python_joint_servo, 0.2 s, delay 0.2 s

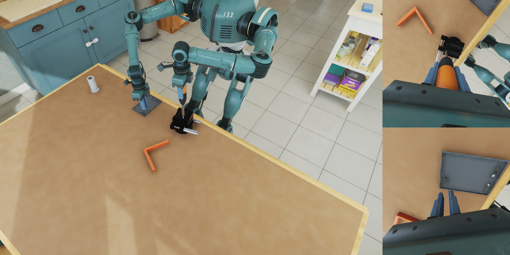R joints 82 33 -107 79 -89 59 114, 532 -157 57, 6 16 -99, -93 -36 -11, 13. L joints 93 24 -84 85 -88 98 -9, 503 91 274, 0 0 -100, -94 -34 0, 35. Torso joints 405. Base. Camera 1122 616 1019, -50 -39 -77, -61 79 0
right.servo_j([1.426, 0.574, -1.861, 1.375, -1.551, 1.030, 1.991])
right.gripper.move(0.013)
left.servo_j([1.630, 0.428, -1.462, 1.477, -1.528, 1.711, -0.164])
left.gripper.move(0.035)
torso.move(0.405)
base.move(0.000, 0.000, 0.000)

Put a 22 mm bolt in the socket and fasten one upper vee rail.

right.servo_j([1.438, 0.447, -1.915, 1.237, -1.553, 1.142, 2.277])
left.servo_j([1.635, 0.427, -1.459, 1.476, -1.524, 1.715, -0.163])
left.gripper.move(0.026)
torso.move(0.404)
